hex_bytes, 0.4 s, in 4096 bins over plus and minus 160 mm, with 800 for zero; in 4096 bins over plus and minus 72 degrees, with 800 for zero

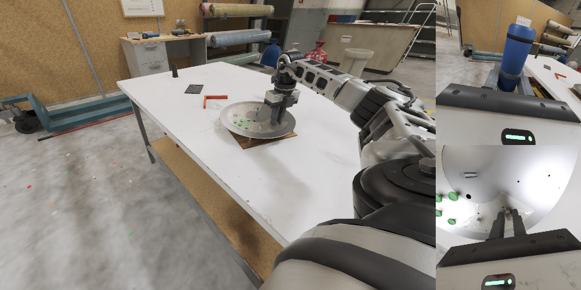R 225 337 578, 1 100 0, 94 -1 35, 18. L -464 135 134, -34 1 94, 94 -1 34, 34. Base. Head -40 38. Camera 402, 0 62 79, 100 0 0

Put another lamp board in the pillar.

7FA81273F800800807D6C800800800800800800FFF800800800800800
